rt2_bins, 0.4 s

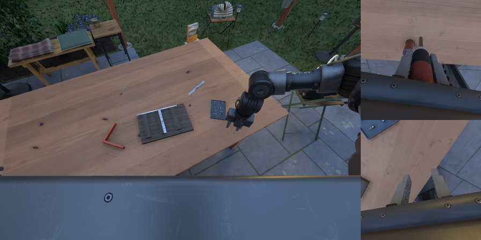R 439 -270 114, 0 0 -100, -37 -93 0, 40. L 155 555 263, 0 0 -100, 32 -95 0, 32. Base. Head 0 60. Camera 110 2 751, 50 0 -86, 0 -100 0

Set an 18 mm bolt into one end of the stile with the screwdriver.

0 131 133 128 128 128 131 163 121 130 129 128 127 131 231 157 127 120 128 128
